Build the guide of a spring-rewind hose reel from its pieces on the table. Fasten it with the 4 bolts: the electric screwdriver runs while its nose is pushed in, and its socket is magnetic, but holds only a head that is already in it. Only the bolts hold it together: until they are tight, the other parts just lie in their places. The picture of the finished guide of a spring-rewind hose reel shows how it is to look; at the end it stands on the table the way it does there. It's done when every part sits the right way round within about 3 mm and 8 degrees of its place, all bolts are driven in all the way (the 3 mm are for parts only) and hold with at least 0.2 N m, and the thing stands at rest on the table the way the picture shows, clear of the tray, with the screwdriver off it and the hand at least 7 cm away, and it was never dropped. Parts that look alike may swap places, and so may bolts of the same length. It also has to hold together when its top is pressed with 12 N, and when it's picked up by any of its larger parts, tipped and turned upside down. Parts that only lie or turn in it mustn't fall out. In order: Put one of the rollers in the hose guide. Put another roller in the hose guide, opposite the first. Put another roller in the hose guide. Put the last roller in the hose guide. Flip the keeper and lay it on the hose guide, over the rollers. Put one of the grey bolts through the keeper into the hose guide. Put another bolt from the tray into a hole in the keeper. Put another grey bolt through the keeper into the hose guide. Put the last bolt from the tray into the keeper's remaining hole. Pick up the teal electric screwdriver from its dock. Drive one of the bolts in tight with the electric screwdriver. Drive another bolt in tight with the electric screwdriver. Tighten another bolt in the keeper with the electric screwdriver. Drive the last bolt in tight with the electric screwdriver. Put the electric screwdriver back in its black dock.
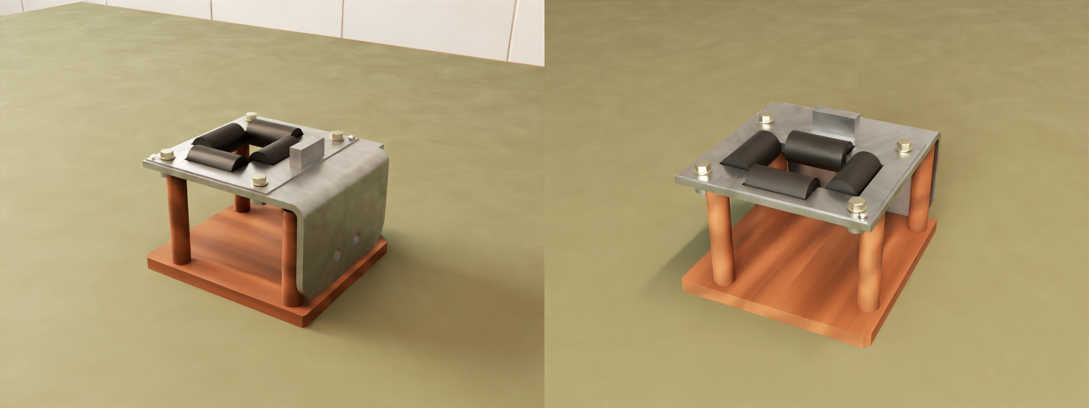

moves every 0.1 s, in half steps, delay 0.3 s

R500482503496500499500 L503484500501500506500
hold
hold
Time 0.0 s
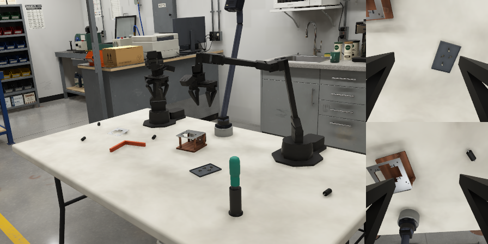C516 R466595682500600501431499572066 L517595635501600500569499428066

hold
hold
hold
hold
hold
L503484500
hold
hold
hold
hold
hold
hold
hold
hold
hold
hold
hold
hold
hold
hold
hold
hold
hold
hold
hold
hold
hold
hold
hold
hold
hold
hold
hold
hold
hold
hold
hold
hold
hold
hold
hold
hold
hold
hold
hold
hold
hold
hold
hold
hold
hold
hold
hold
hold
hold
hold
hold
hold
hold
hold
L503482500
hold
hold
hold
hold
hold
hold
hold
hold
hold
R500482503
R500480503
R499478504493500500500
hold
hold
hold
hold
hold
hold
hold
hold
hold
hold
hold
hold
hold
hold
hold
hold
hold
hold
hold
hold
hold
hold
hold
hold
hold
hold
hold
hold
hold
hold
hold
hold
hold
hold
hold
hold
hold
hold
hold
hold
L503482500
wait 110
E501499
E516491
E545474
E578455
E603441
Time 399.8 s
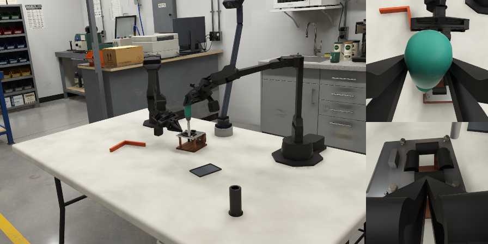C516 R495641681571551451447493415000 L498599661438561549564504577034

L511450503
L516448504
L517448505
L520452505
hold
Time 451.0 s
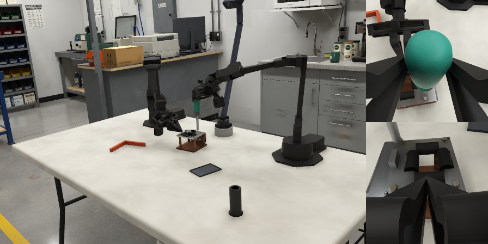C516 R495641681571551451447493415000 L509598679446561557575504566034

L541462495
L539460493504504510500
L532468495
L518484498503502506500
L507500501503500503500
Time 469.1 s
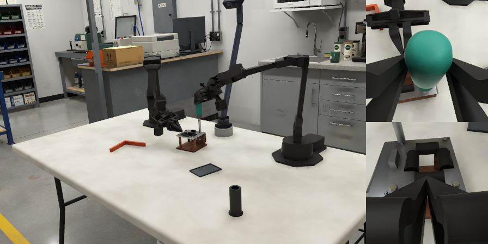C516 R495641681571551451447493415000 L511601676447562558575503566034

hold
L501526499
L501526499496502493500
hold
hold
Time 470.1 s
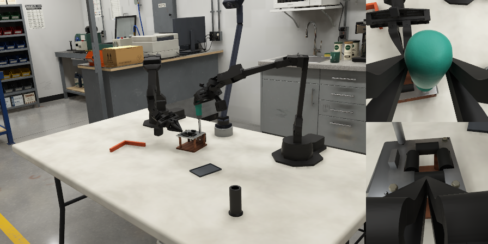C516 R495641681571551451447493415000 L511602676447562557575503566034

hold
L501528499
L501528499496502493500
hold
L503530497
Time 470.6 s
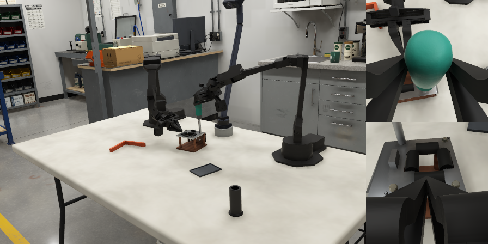C516 R495641681571551451447493415000 L511602676447563557575502566034

hold
L503530497
L503532500
L503532500494502492500
hold
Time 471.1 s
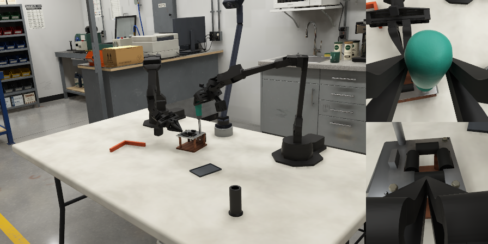C516 R495641681571551451447493415000 L511603676447563557575502566034

hold
hold
hold
hold
hold
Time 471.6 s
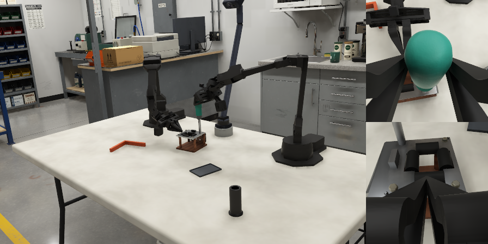C516 R495641681571551451447493415000 L511603676447563557575503566034

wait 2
L501512499498500496500
L501470501503500506500
L503442503506500511500
L503430503
L499436507504500510500
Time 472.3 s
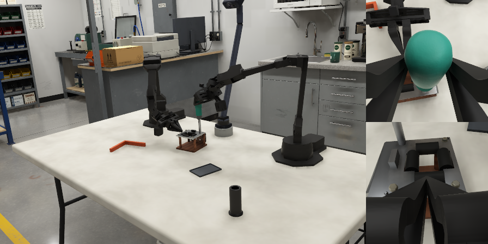C516 R495641681571551451447493415000 L511603676447563557575503566034

L489448512503500506500
L476458522503502506500
L458462535
L442472549503502506500
L429476560503502506500
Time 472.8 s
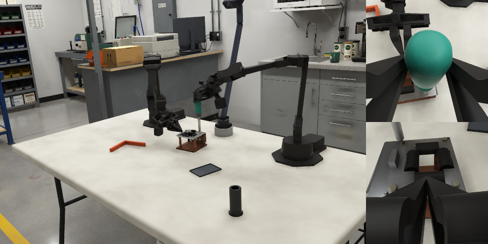C516 R495641681571551451447493415000 L510598677447562557575503566034

L426478565503504506500
L428480564
L440480556502504507500
L456478541503502508500
L472478526
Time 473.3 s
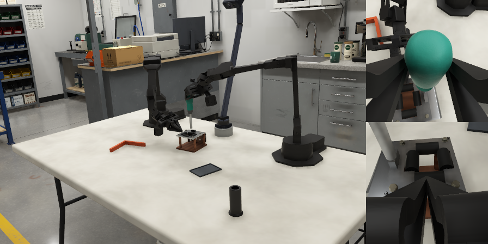C516 R495641681571551451447493415000 L499597685447562559576503565034

hold
hold
hold
hold
hold
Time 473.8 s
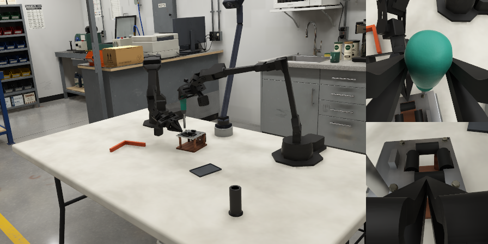C516 R495641681571551451447493415000 L493598691448561559577504564034

hold
hold
hold
hold
hold
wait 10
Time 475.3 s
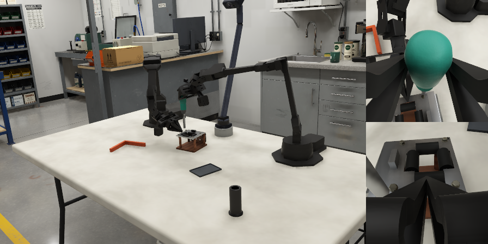C516 R495641681571551451447493415000 L493598691448561559577504564034

hold
hold
hold
hold
hold
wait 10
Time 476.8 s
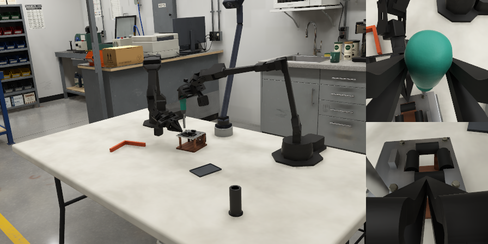C516 R495641681571551451447493415000 L493598691447561559577504564034

hold
hold
hold
hold
hold
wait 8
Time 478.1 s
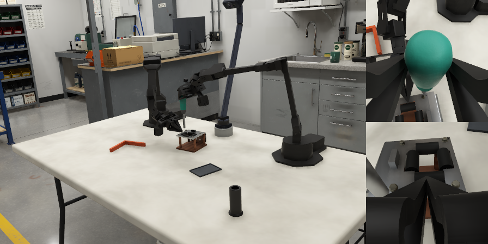C516 R495641681571551451447493415000 L493598691447561559577504564034

hold
hold
hold
hold
hold
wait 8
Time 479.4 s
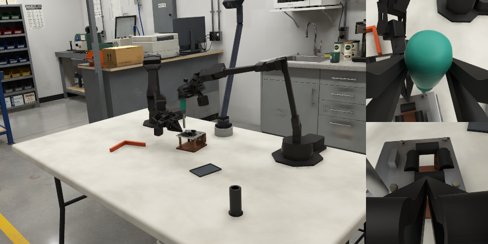C516 R495641681571551451447493415000 L492598691447561559577504564034

hold
hold
hold
hold
hold
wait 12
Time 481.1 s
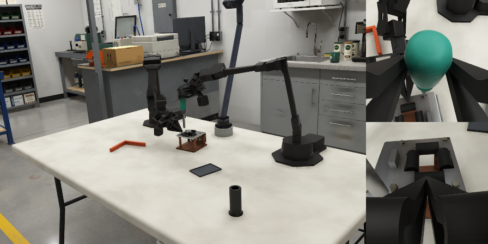C516 R495641681571551451447493415000 L492598692447561559577504564034

hold
hold
hold
hold
hold
L497474503
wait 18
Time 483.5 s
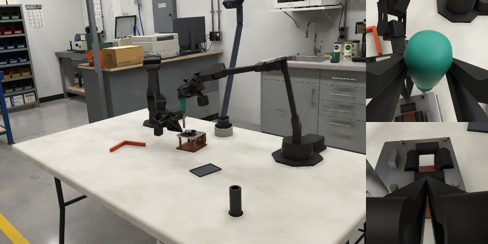C516 R495641681571551451447493415000 L492598692447561559577504564034

hold
hold
hold
hold
hold
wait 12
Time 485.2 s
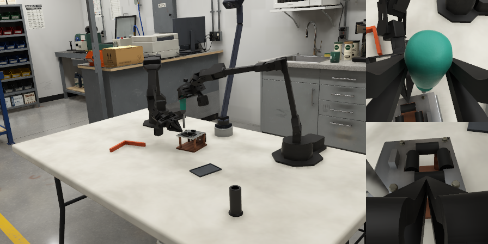C516 R495641681571551451447493415000 L492598692447561559577504564034

hold
hold
hold
hold
hold
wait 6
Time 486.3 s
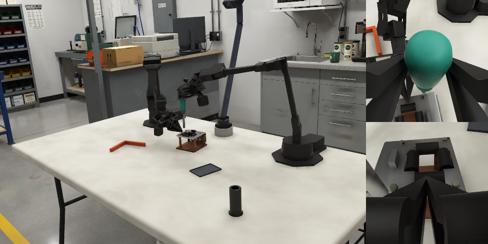C516 R495641681571551451447493415000 L492598692447561559577504564034

hold
hold
hold
hold
hold
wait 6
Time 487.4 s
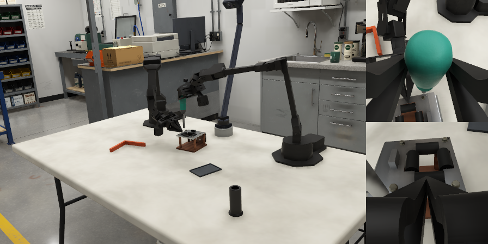C516 R495641681571551451447493415000 L492598692447561559577504564034

hold
hold
hold
hold
hold
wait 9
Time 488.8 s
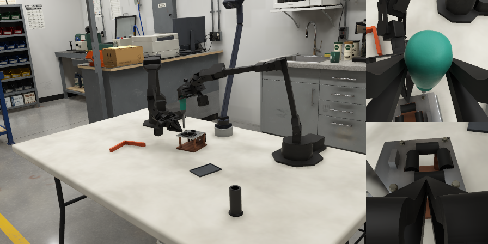C516 R495641681571551451447493415000 L492598692447561559577504564034

hold
hold
hold
hold
hold
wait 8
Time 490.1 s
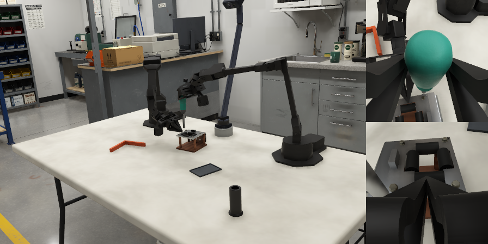C516 R495641681571551451447493415000 L492598692447561559577504564034

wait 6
L496476499
L494482494
L491488489503498503500
L490496485501498501500
L490502482
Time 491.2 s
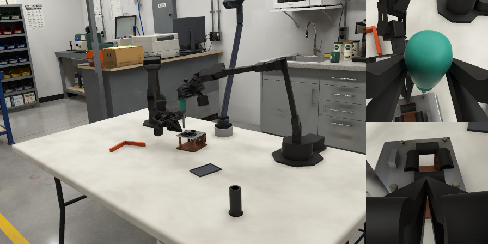C516 R495641681571551451447493415000 L492598692447561559577504564034

L493502485501498501500
L496500490
L497496494
L501476499504498507500
L510448498506498511500
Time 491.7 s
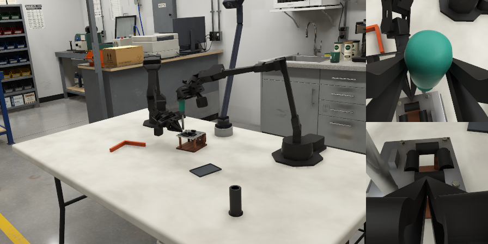C516 R495641681571551451447493415000 L491599689447561559577504564034

L513438498
L518434498506500514500
L520432500
L520434500
L517436502
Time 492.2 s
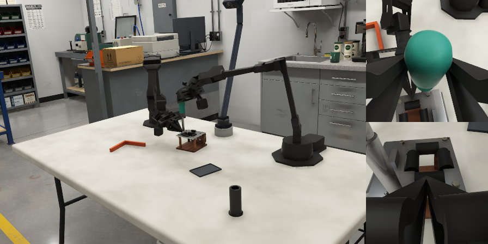C516 R495641681571551451447493415000 L491601689447562558576504565034

L516438501
L514438503506500511500
hold
L506450500506500508500
L497468500504498504500
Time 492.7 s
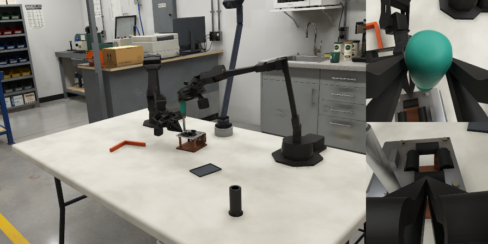C516 R495641681571551451447493415000 L493601689447561559576504564034

L493470502
L490466502
L492464509503500503500
L497462514
L500462520502502504500
L503464523503502506500
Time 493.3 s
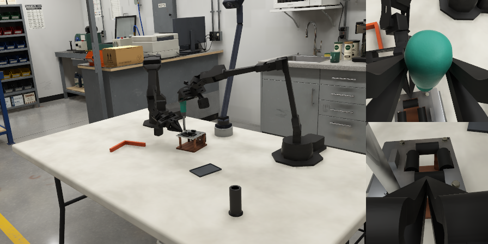C516 R495641681571551451447493415000 L492600689447561559576504565034

hold
hold
hold
hold
hold
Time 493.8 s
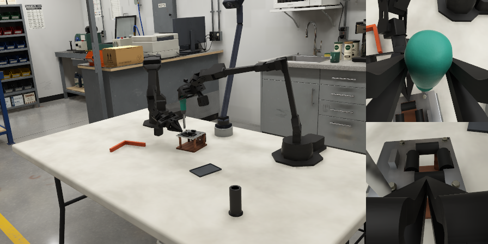C516 R495641681571551451447493415000 L493598691448562559577504564034

hold
hold
hold
hold
hold
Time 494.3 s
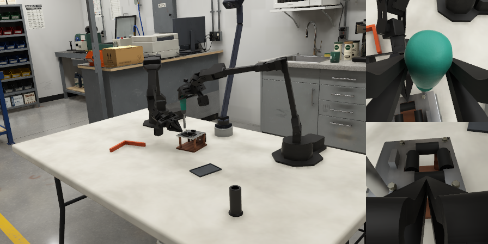C516 R495641681571551451447493415000 L493598691448562559577504564034

hold
hold
hold
hold
hold
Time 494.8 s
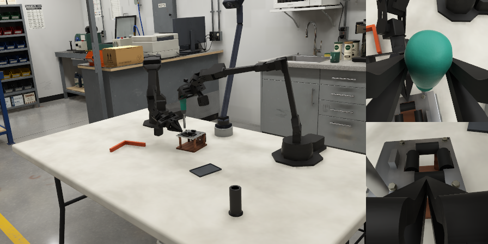C516 R495641681571551451447493415000 L493598691448562559577504564034

hold
hold
hold
hold
hold
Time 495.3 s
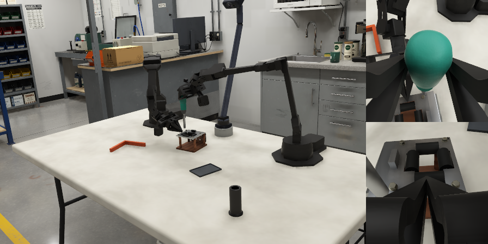C516 R495641681571551451447493415000 L493598691448562559577504564034

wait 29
L501468501504500507500
L508452494504500510500
L514440488505498513500
L517442480
L518438476506498514500
L516440477
L512452481506498511500
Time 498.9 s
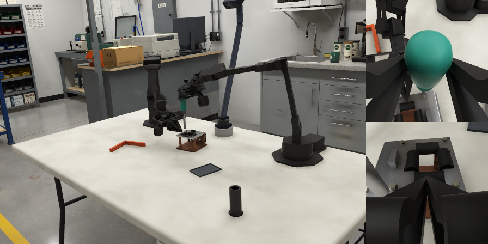C516 R495641681571551451447493415000 L493599691448562559577504564034

L503476489504498507500
L498490493503498503500
L499490499
L499492499503500503500
L499494499
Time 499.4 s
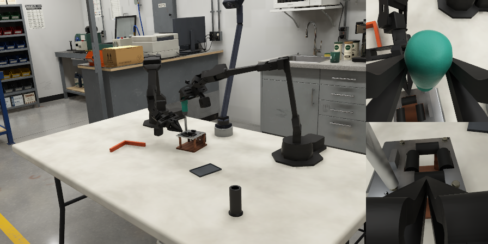C516 R495641681571551451447493415000 L494600689448562559577504564034

L499494499500500503500
L499496499
L499496499499500501500
hold
hold
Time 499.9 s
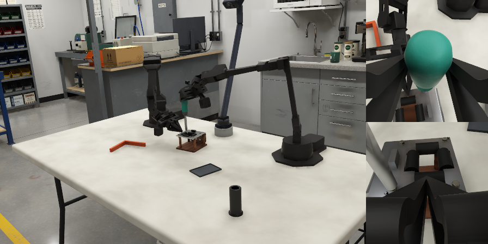C516 R495641681571551451447493415000 L494600688448561559576503564034

hold
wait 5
L499494499
L499500499500500500500
L499508499499500499500
L498520496498500496500
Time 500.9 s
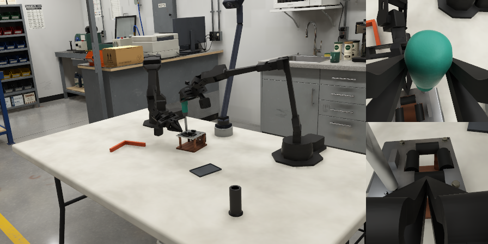C516 R495641681571551451447493415000 L494600688448562559576503565034

L498528496497500494500
L500528497
L501528496
hold
L501528496
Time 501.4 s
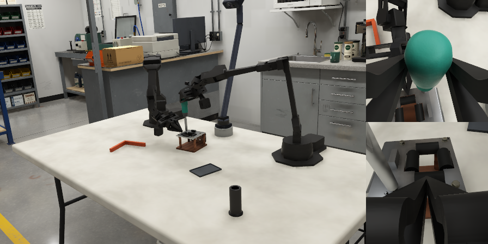C516 R495641681571551451447493415000 L494601688448562559576502565034

hold
L501528496494502494500
L501528499
hold
hold
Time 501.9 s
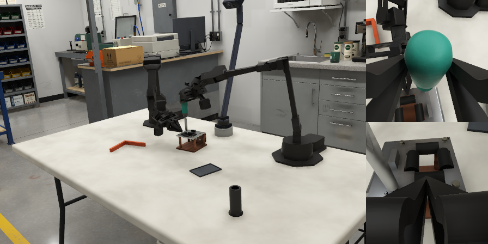C516 R495641681571551451447493415000 L494602688448562559576502565034

L500528497
L500528497
L500530497
L500528497496502493500
L500530497
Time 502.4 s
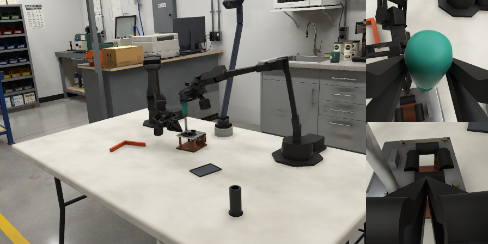C516 R495641681571551451447493415000 L494602689448562559576502565034

hold
L500530497
L500532497
L500532497496500493500
hold
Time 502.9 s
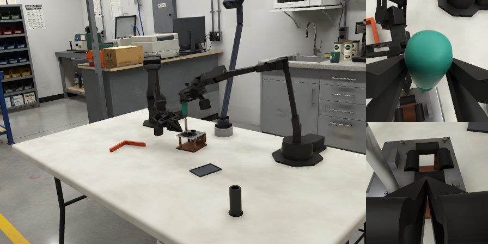C516 R495641681571551451447493415000 L494602689449562559577502564034

L501532499
L503534497
hold
hold
L504536498493502493500
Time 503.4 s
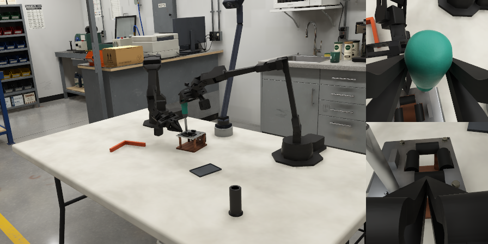C516 R495641681571551451447493415000 L494602689449562559576502565034

hold
hold
hold
hold
hold
L503536497
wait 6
R497512506 L503506497499502499500
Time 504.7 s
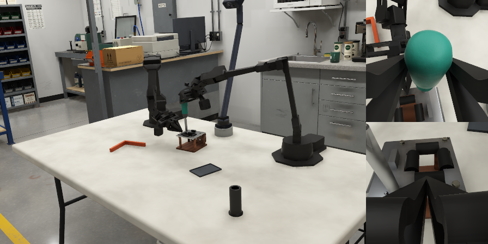C516 R495641681571551451447493415000 L494602689449562559576502565034

R497510506 L501454496503500508500
R497508506 L503426494506500514500
R497508506500500503500 L504418496
L504414496
L504398496506498514500
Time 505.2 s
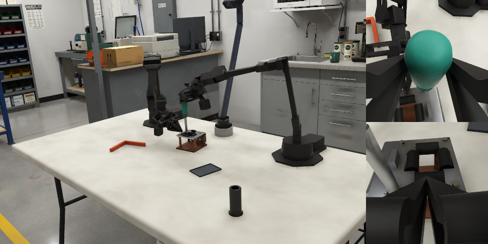C516 R495641681571551451447493415000 L494602689449562559576502565034

L504388490
L501378482507496515500
L494378463506492514500
L482382441506486514500
L471392414506480514500
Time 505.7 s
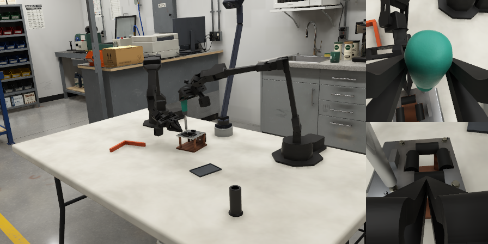C516 R495641681571551451447492415000 L494598688448562559576502565034

L466402388505474515500
R496496504500500503500 L465412369505472515500
R496474502496500502500 L467420358503470517500
R494460500493500499500 L468426354502468516500
R490452502 L470428352502468516500
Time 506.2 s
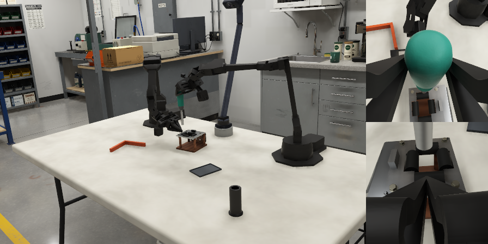C516 R495641681571551451447492416000 L489590678443562554570501571034

R489438506494500497540 L474430351502468516500
R488422513500498497540 L480430348502468516500
R488416524510496496540 L488436347500468514500
R485414536521494495540 L495438349500468514500
R478420546534496502540 L504442349500468514500
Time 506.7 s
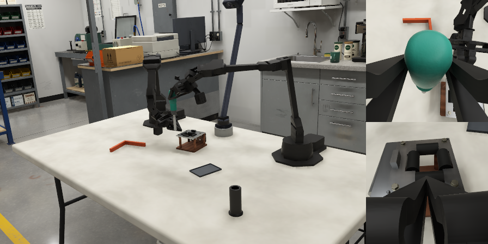C516 R494640682571552451447493415000 L481588653434562543556503583034

R466428556547502509536 L509442346499466513500
R450438563556510520500 L519444344499466513500
R431444569559520531500 L526444345497466514500
R410448568559532543500 L533444346497468514500
R388446562555542550500 L541442351496468513500
